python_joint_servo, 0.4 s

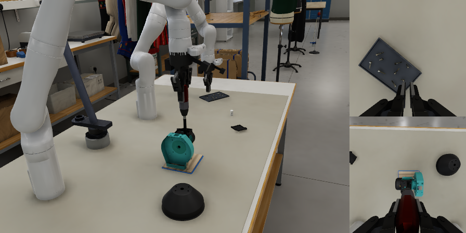R joints 40 26 -3 81 2 74 -42, 415 -3 270, 0 0 -100, 2 -100 0, 30. L joints -66 32 -13 116 13 33 39, 274 653 74, 0 0 -100, 8 -100 0, 8. Camera 821 -890 605, -41 82 -39, 90 42 -6
right.servo_j([0.705, 0.445, -0.059, 1.407, 0.028, 1.289, -0.741])
right.gripper.move(0.030)
left.servo_j([-1.155, 0.559, -0.232, 2.021, 0.229, 0.584, 0.683])
left.gripper.move(0.008)

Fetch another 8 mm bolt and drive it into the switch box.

right.servo_j([0.705, 0.444, -0.059, 1.407, 0.029, 1.290, -0.741])
right.gripper.move(0.000)
left.servo_j([-1.265, 0.584, -0.367, 2.008, 0.355, 0.611, 1.065])
left.gripper.move(0.009)
